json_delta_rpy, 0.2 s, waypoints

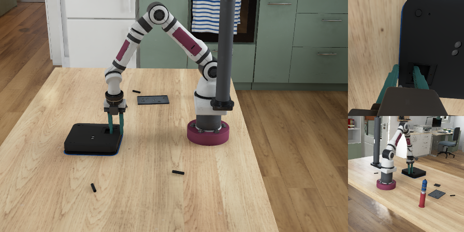R 364 44 41, 0 -13 -99, 100 -4 0, 29. Camera 144 1802 893, 0 -91 -41, -100 0 1

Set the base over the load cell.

{"arm": {"rotation": {"roll": 0.1, "pitch": 0.0, "yaw": 0.1}, "grip": 0.00}}
